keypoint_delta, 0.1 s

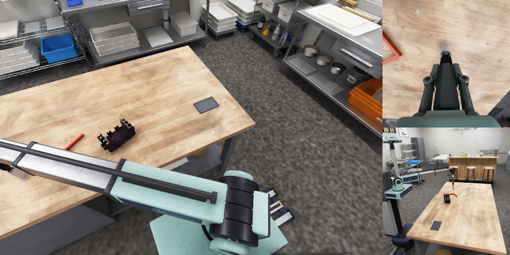R -854 723 327, 0 100 0, -80 0 -60, 29. Base. Camera 899, 0 82 58, 100 0 0

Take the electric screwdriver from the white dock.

R501469500477500483523500517 B500500500
